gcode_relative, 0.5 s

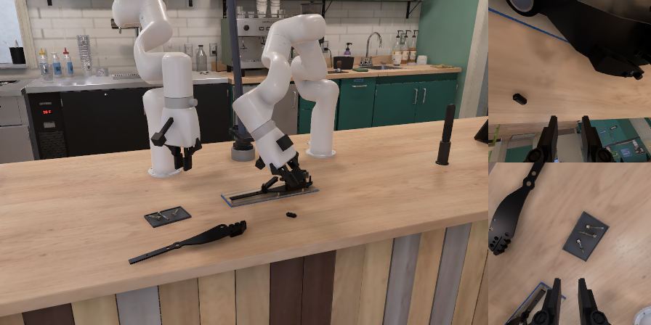R 449 -320 929, 1 0 -100, -73 -69 0, 21. L 485 2 855, 39 46 -80, -53 82 22, 30. Camera 1464 -474 1268, -90 29 -32, 31 95 -1

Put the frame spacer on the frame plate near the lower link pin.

T2 G91 G1 X49.6 Y-43.2 Z-19.7 A-3.9 B-11.9 C10.0 S30.0
